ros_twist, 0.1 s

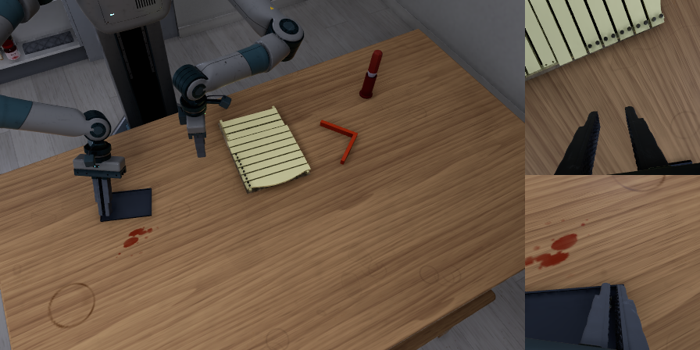R 605 -299 31, 43 -26 -86, -52 -86 0, 8. L 577 20 115, 0 0 -100, 94 -34 0, 36. Base. Camera 1363 -197 1133, -50 27 -82, 46 89 2

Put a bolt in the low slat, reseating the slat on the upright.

right_twist: {linear: {x: 0.009, y: -0.005, z: -0.022}, angular: {x: 0.00, y: 0.00, z: -0.17}}
right_gripper: {position: 0.009}
left_twist: {linear: {x: 0.000, y: 0.000, z: 0.000}, angular: {x: 0.00, y: 0.00, z: 0.00}}
left_gripper: {position: 0.036}
cmd_vel: {linear: {x: 0.000, y: 0.000}, angular: {z: 0.00}}
